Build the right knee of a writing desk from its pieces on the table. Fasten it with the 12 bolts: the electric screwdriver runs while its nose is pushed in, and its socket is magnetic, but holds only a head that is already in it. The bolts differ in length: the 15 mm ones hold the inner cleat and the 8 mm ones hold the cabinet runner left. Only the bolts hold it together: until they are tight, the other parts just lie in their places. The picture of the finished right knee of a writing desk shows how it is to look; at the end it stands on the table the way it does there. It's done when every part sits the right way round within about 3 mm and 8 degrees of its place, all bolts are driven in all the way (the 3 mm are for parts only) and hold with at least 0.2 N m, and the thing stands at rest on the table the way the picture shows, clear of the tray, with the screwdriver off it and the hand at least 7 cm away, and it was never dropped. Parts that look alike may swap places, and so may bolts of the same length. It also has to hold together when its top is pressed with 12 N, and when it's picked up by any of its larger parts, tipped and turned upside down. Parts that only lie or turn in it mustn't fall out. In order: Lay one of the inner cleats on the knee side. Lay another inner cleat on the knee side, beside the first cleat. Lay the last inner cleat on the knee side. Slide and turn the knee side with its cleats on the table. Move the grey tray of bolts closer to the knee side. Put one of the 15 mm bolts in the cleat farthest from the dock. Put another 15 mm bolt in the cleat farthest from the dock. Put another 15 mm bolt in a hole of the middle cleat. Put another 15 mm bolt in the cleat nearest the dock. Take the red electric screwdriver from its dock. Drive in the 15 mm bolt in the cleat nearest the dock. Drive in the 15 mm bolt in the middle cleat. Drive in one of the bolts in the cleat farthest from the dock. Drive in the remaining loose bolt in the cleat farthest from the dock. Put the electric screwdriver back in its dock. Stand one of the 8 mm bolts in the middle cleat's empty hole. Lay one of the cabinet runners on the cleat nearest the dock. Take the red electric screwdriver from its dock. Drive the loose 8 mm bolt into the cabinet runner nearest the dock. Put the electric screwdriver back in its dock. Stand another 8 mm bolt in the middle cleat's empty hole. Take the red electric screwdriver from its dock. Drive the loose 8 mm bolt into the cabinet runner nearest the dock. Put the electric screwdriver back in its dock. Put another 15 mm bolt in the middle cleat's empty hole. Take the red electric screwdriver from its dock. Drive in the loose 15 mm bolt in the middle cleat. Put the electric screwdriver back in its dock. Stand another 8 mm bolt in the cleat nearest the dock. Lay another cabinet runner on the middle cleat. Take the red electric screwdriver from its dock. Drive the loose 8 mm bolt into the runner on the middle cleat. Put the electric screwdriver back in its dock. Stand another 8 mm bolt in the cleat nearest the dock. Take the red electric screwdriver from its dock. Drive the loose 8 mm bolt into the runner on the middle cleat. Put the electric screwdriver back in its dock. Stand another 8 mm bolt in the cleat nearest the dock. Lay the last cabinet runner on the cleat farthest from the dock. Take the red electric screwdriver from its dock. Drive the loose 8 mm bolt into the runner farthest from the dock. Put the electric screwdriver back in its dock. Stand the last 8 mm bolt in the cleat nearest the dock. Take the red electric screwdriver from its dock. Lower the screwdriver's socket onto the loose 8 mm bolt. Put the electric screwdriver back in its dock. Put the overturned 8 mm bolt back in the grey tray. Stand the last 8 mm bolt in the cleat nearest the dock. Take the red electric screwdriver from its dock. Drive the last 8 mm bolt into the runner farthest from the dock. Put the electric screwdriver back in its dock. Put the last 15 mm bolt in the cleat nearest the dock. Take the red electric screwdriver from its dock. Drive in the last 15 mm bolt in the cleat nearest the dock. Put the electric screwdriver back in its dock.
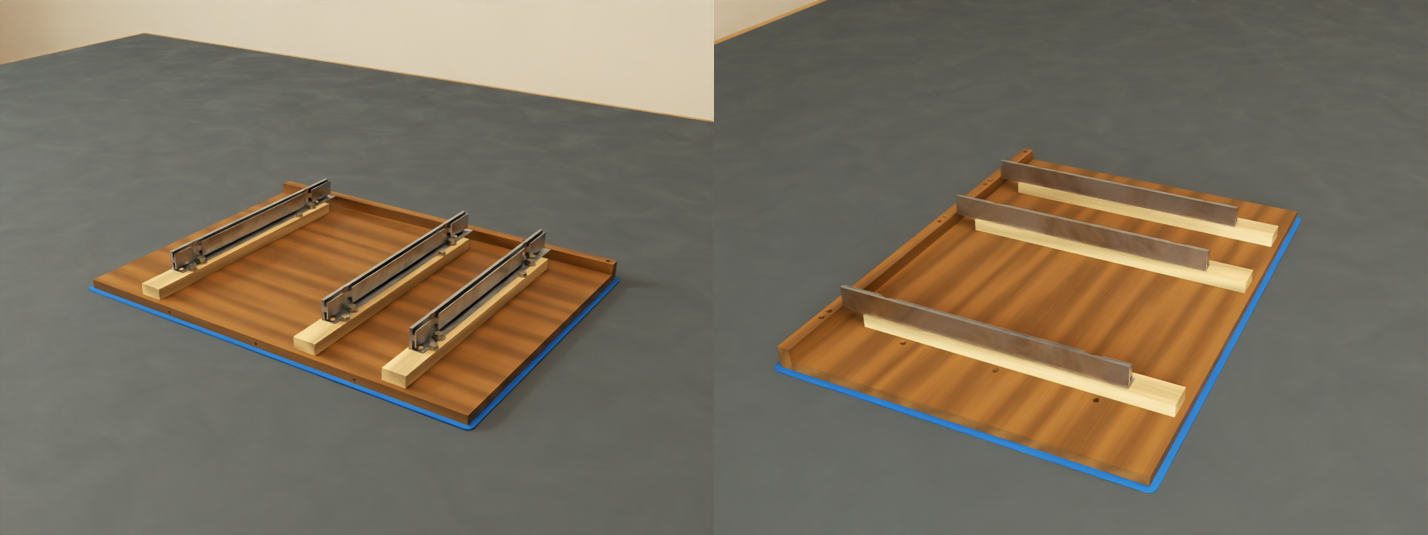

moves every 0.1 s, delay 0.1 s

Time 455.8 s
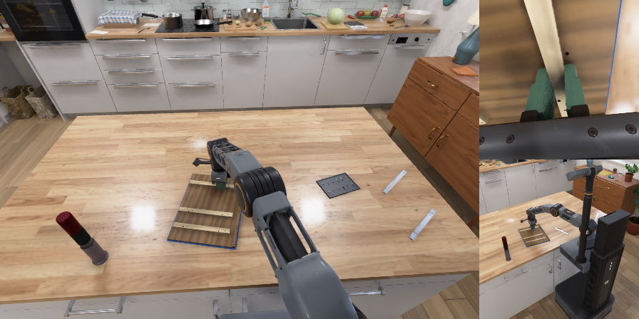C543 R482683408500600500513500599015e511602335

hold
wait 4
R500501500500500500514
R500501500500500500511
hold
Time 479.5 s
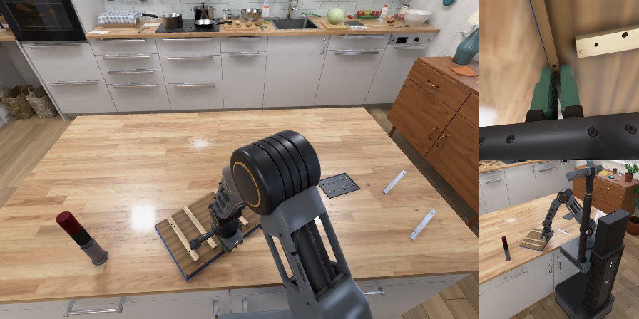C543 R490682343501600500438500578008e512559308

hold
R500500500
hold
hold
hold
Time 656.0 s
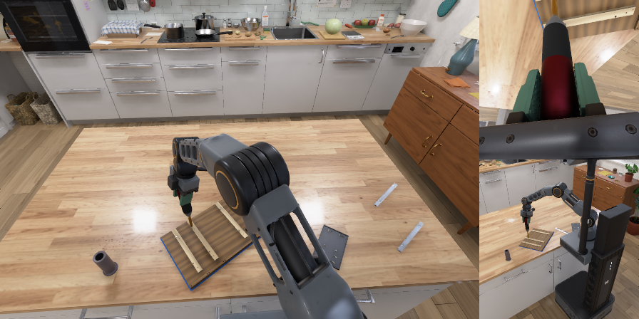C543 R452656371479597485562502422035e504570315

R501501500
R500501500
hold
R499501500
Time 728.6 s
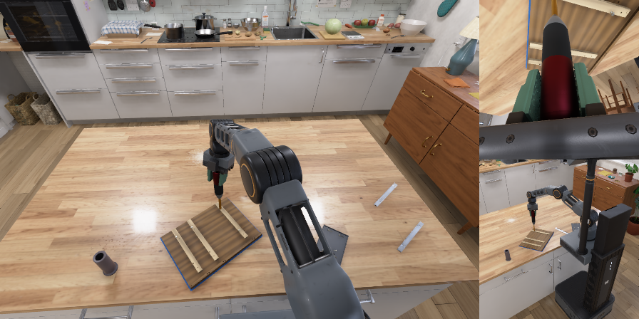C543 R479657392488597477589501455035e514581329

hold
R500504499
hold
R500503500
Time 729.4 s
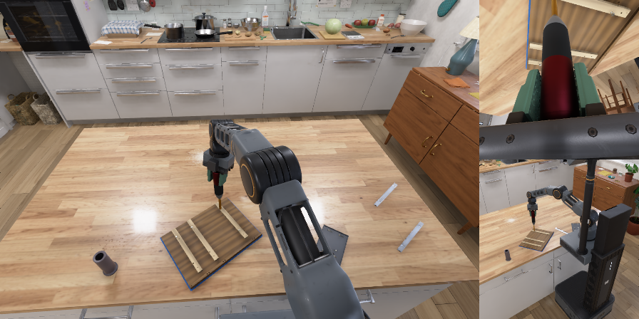C543 R479657392488597477589501455035e514582329

hold
R499503500
R500504500
hold
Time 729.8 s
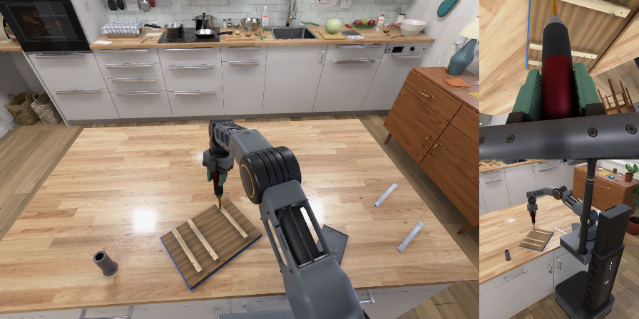C543 R479658392488597477589500455035e514582329

hold
hold
hold
hold
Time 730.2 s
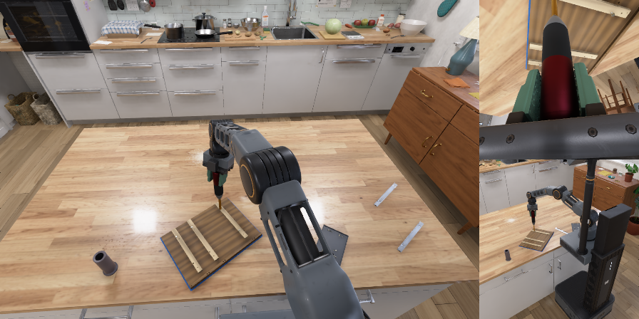C543 R479658392488597477589501455035e514582329

hold
R500503500
hold
hold
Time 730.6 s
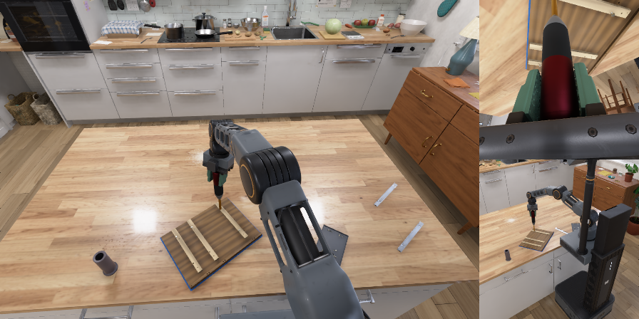C543 R479658392488597477589501455035e514582329

R500503499
hold
R500503500
hold
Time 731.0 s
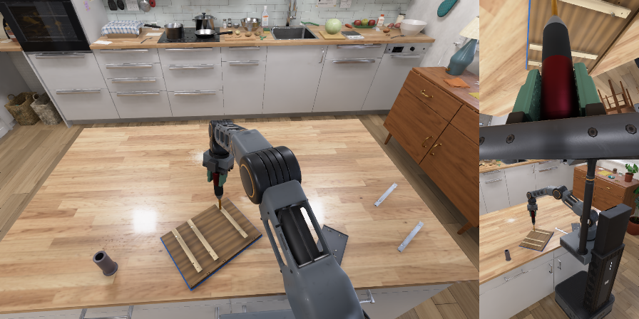C543 R479658392488597477589501455035e514582329

hold
hold
R500503500
hold
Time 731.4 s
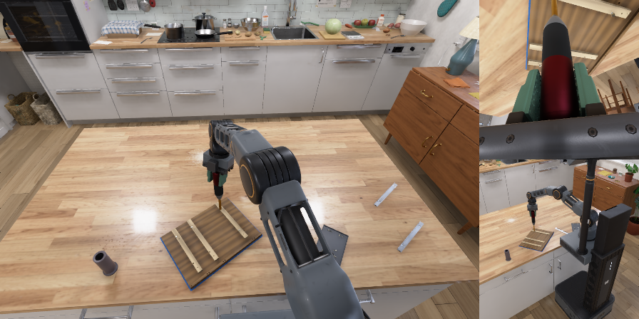C543 R479658392488597477589501455035e514582329

R500504500
hold
R500504499
hold
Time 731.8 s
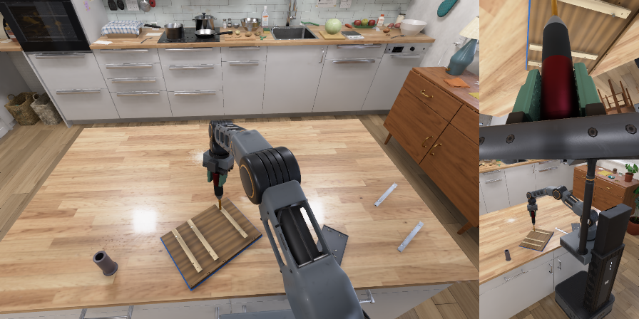C543 R479658392488597477589501455035e514583329

hold
hold
hold
hold
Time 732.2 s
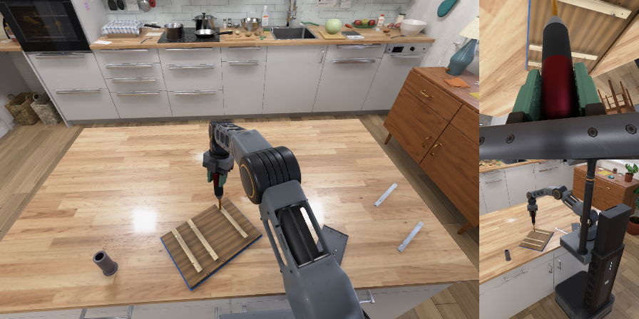C543 R479659392488597477589501455035e514582329

R500502500
R500500499
R500500499
R500499499
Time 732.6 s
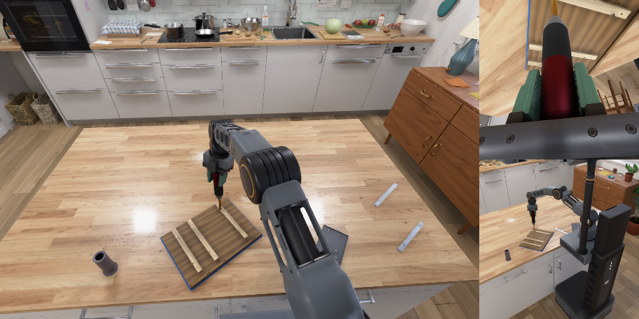C543 R479658392488597477590501455035e514582329

hold
R500500500
hold
hold
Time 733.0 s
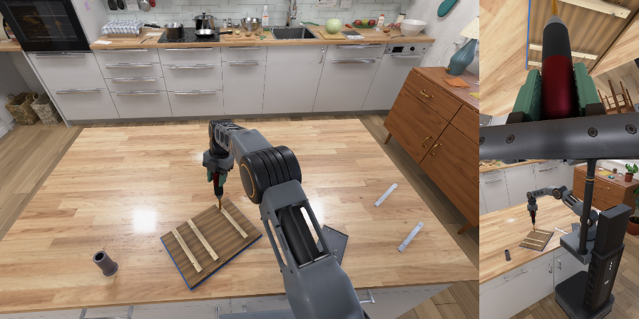C543 R479658392488597477589501455035e514582329

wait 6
R500498500
R500496500
R500495500
R500494500
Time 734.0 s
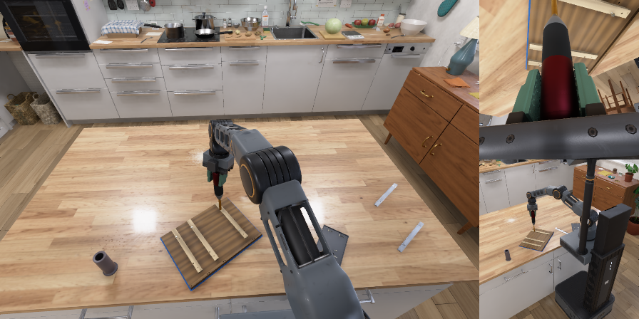C543 R479658392488597477589500455035e514582328

R500494500
hold
R500498500
hold
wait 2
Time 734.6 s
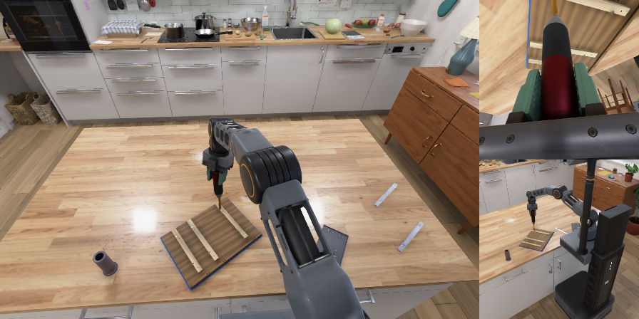C543 R479656392488597477589500455035e514582328

hold
R500497500
R500490500
R502485497
R510487487
R520491477
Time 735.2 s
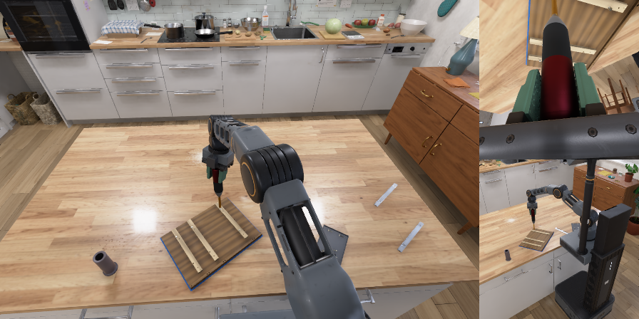C543 R480653391488597477589501455035e515580327

R528494471
R532496467
R531497467
R528498471
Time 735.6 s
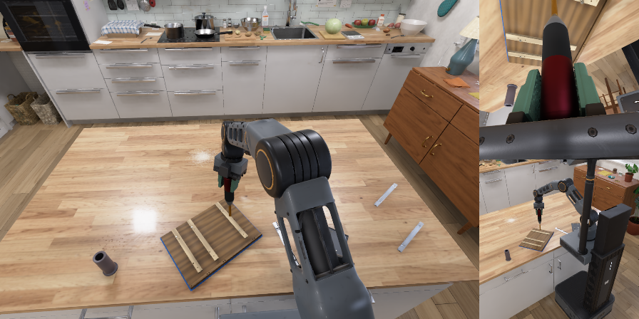C543 R492651378488597477589501455035e521565319

R521501479
R513503487
hold
R501499498
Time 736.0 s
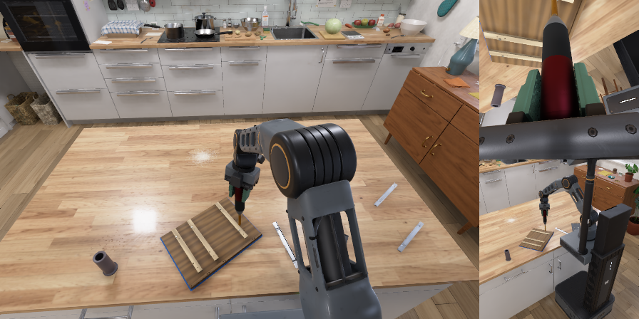C543 R500652370488597477589501455035e525558313

hold
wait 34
R500499499
R500501496
R499502494
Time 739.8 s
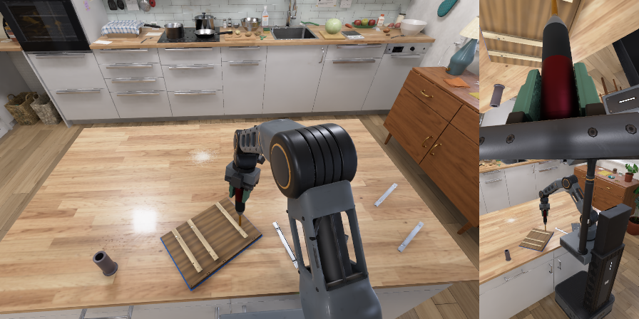C543 R500652369488597477589500455035e525558313

R498502494
R498503496
R499503498
R500503499
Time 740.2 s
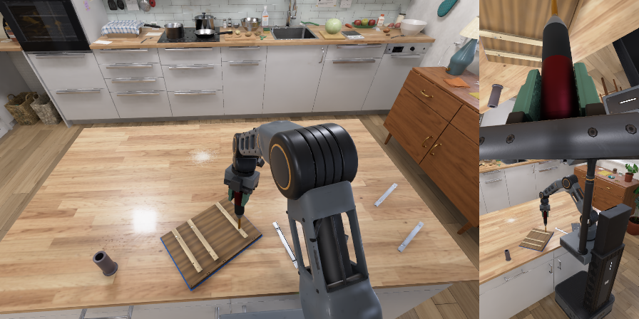C543 R499653367488597477589501455035e525557312

R501501500
R501500500
R501500500
hold
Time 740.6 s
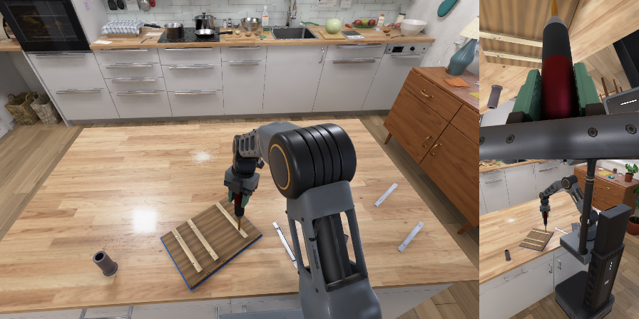C543 R499655367488597477589501455035e525557312

hold
R500499500
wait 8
R501499500
R501500500
R500501500
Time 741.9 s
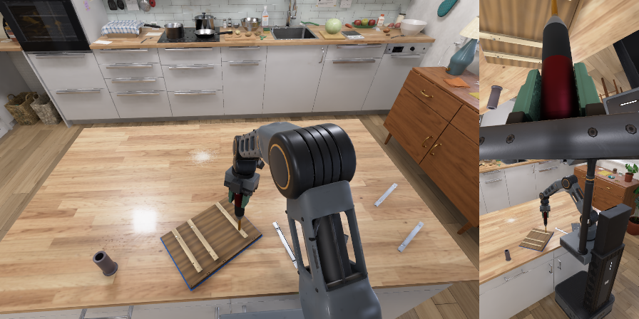C543 R499655367488597477589501455035e525558312

R500501500
R500500500
hold
R500500500
R499500500
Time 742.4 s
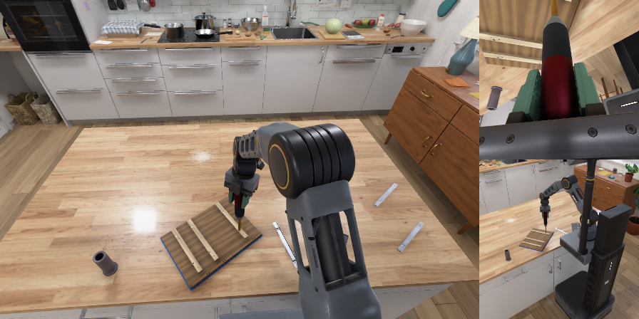C543 R499656367488597477589501455035e525558313

R499500501
R500500501
R500501501
hold
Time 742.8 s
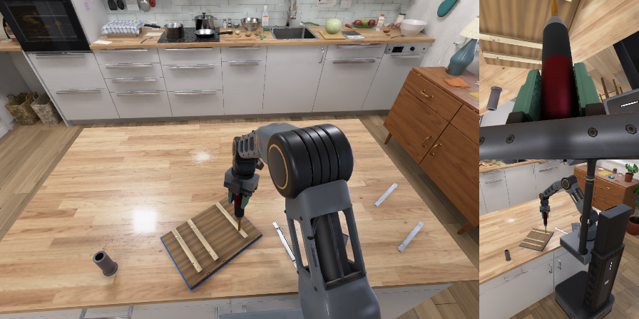C543 R499656367488596477589500455035e524558313

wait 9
R500500500
R500501499
hold
R500502500
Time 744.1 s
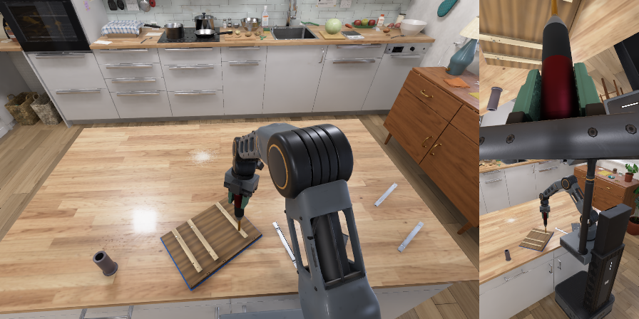C543 R499657367488597477589501455035e524558313

hold
R501503500
R501503500
hold
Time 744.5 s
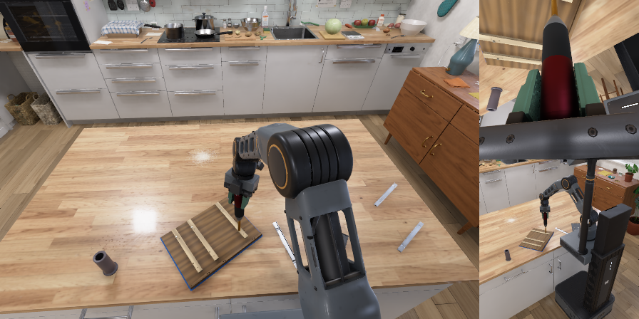C543 R499657367488597477589501455035e524559314

hold
R500503500
hold
hold
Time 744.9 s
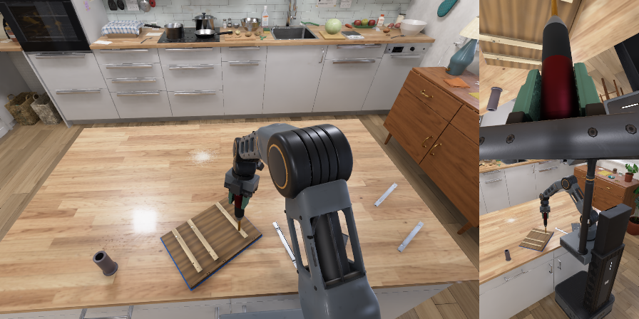C543 R499657367488597477589501455035e524559314

hold
hold
hold
R501503500
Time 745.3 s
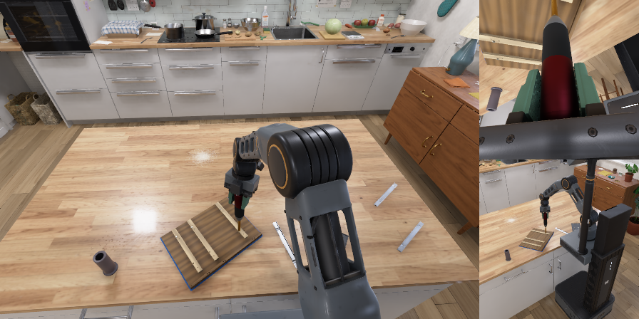C543 R499657367488597477589501455035e524559314

hold
hold
hold
hold
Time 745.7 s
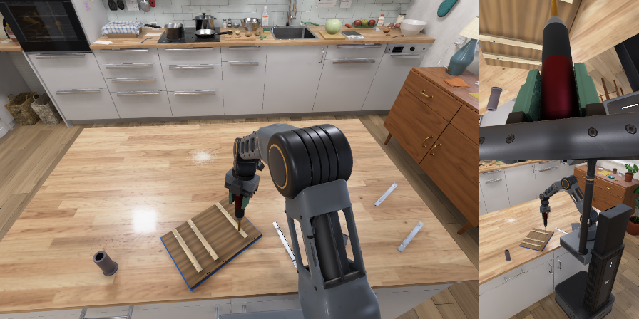C543 R499657367487596477589501455035e525559314

R500503500
hold
hold
R499503500
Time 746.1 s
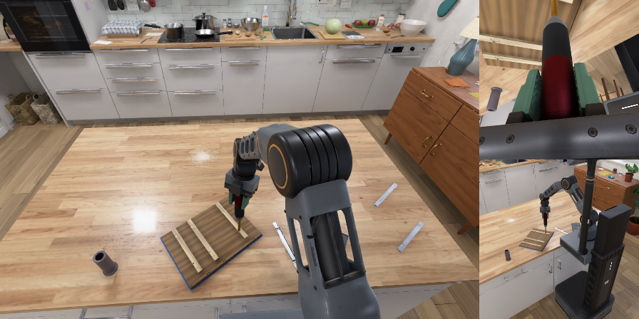C543 R499658367487596477589501455035e524559314

hold
hold
hold
hold
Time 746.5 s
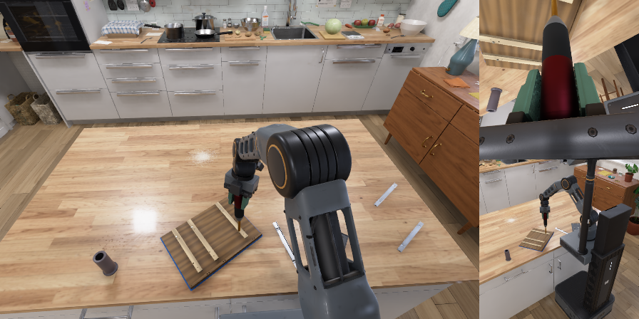C543 R499658367488597477589500455035e524559314

hold
hold
hold
R500503499
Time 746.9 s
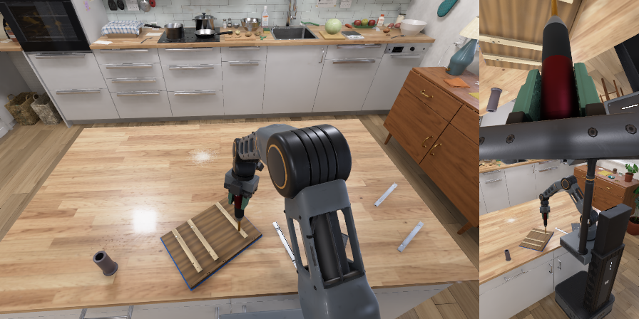C543 R499658367488597477589500455035e524559314

R501503499
R501503500
R501503500500500500500
R500503500
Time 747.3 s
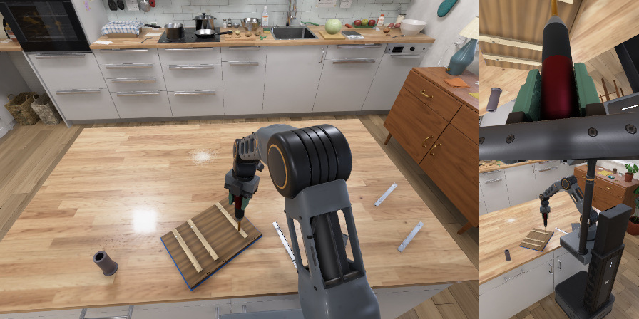C543 R499658367488597477589501455035e524559314

hold
hold
R500503500
hold
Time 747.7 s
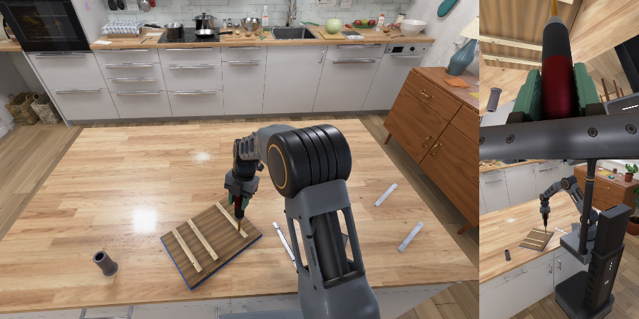C543 R499658367488597477590501455035e524559314

hold
hold
hold
hold
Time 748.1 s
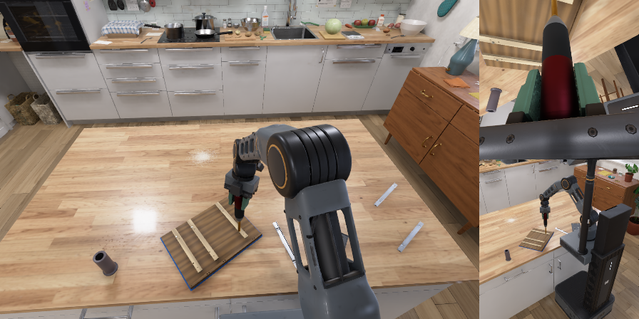C543 R499658367488597477590501455035e524559314

hold
hold
hold
R501503500
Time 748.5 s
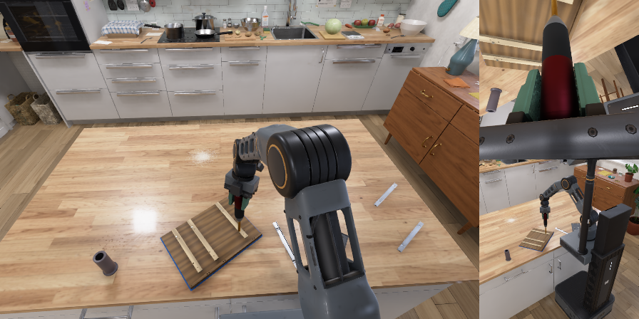C543 R499658367488597477590501455035e524559314

hold
R500503500
hold
hold
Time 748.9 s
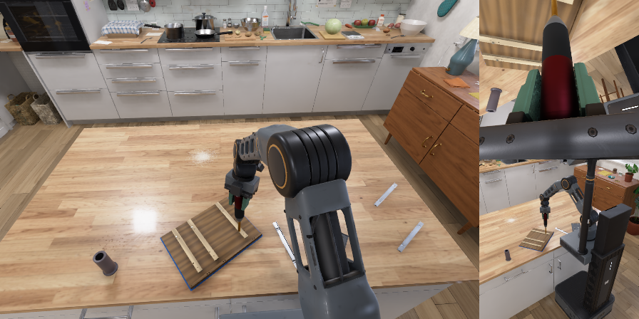C543 R499659367488597477590501456035e524559314

R500502500
R501500500
R500499500
R500498500
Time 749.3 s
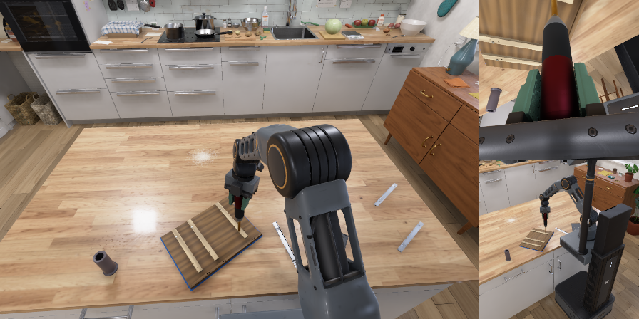C543 R499658367488597477590501455035e524559314

hold
hold
hold
hold
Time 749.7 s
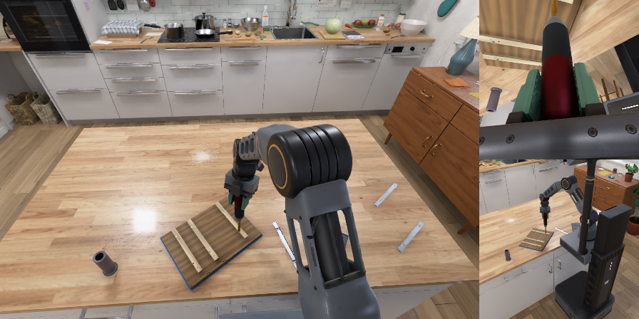C543 R499658367488597477589501455035e524559314

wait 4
R500498500
R500497500
R500495500
R500494500
R500494500
R500496500
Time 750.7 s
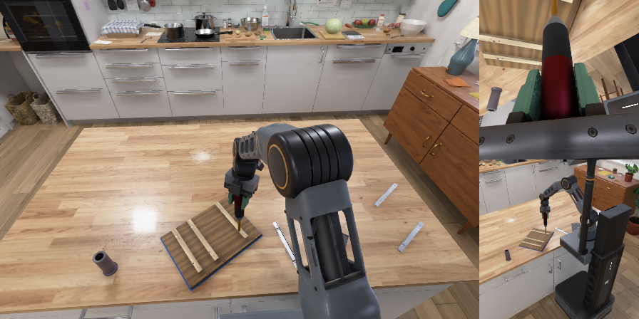C543 R499657367488597477589501455035e524558313

hold
hold
hold
hold
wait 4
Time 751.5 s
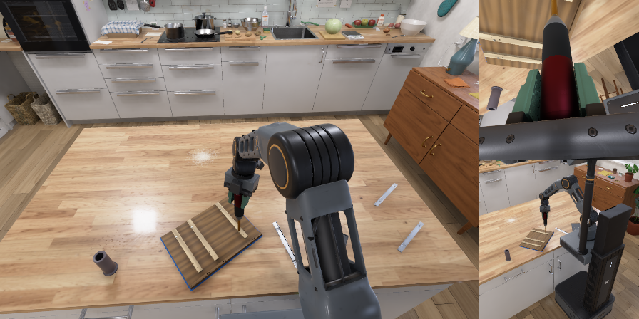C543 R499656367488597477589501455035e525558313

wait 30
R500494499
R499486499
R492482497
R479484493501500499500
